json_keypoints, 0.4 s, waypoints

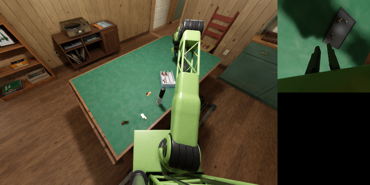R 1052 -274 71, -13 -26 -96, -54 -79 29, 21. Base. Head 0 54. Camera 13 195 799, 59 0 -81, 0 -100 0
{"arm": {"points": [1067.5, -243.1, 186.2, 1062.9, -257.9, 65.4, 1040.5, -290.3, 77.3]}, "base": [0.0, 0.0, 0.000], "head": [-0.001, 0.944]}

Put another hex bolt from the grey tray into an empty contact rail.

{"arm": {"points": [1068.2, -251.3, 181.9, 1049.5, -282.7, 65.8, 1046.4, -319.6, 83.5]}}
